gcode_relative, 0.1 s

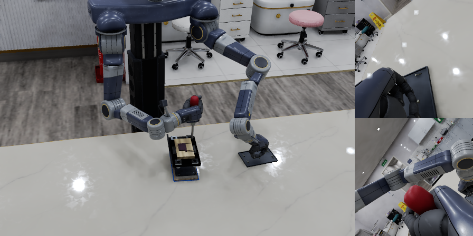R 318 82 248, -77 63 7, 63 77 9, 0, tips 35 63 103, 20 35 71, 5 36 68, -9 32 63, -22 31 60. L 509 296 16, -1 2 -100, 21 -98 -3, 0, tips 18 -40 106, 19 -53 108, 7 -45 63, -10 -43 56, -22 -42 51. Base. Camera 1620 -558 1149, -76 32 -57, 38 93 2

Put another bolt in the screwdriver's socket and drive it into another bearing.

T1 G91 G1 X0.1 Y0.0 Z2.5
T1 M100 (ring) -0.5 0.9 0.7
T2 G91 G1 X-0.2 Y-6.7 Z7.9 A-2.2 B-1.5 C-1.6 S0.0
